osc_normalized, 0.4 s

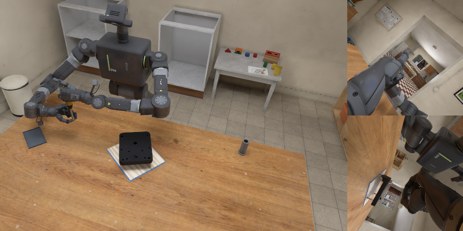R 430 -116 159, 26 95 -19, -96 27 1, 0, tips 18 40 106, 19 52 108, 6 45 63, -10 43 56, -22 42 51. L 394 -173 366, -52 -85 9, -85 50 -18, 0, tips 65 -95 79, 21 -34 64, 6 -30 59, -11 -27 54, -29 -43 71. Base. Camera 1317 625 1126, -75 -17 -65, -27 96 7

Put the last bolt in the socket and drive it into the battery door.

[-0.010, -0.002, 0.007, 0.000, -0.002, -0.331, 1.00, 0.000, 0.000, 0.000, 0.000, 0.000, 0.000, 0.000, 0.000, 0.000, 0.000, 0.000, 0.000, 0.000, 0.000, 0.000, 0.000, 0.000, 0.000, 0.000, 0.000, 0.000, 0.99, 0.000, 0.000, 0.000, 0.000, 0.000, 0.000, 0.000, 0.000, 0.000, 0.000, 0.000, 0.000, 0.000, 0.000, 0.000, 0.000, 0.000, 0.000]
